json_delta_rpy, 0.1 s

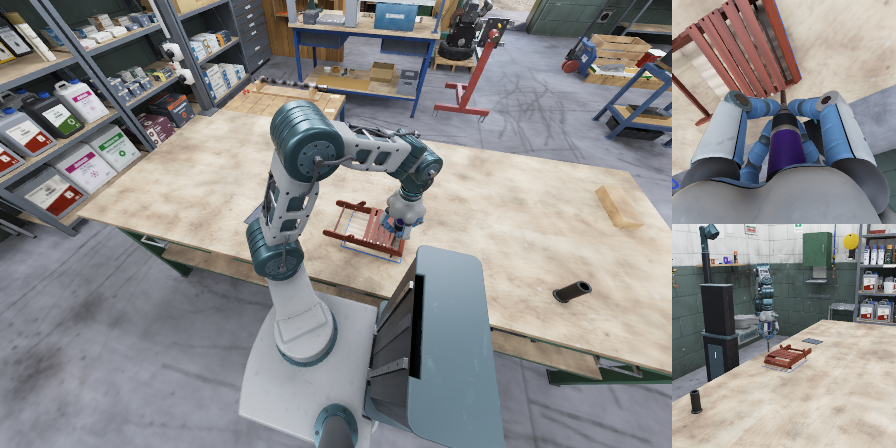R -129 -357 186, -3 0 -100, -30 95 1, 20, tips 0 -20 155, 20 0 156, 0 19 156, -20 0 154. Base. Head -75 54. Camera -41 92 778, 15 -57 -81, -97 -26 0

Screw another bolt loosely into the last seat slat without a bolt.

{"arm": {"position": {"x": 0.0, "y": 0.0, "z": -2.0}, "grip": 0.03}}
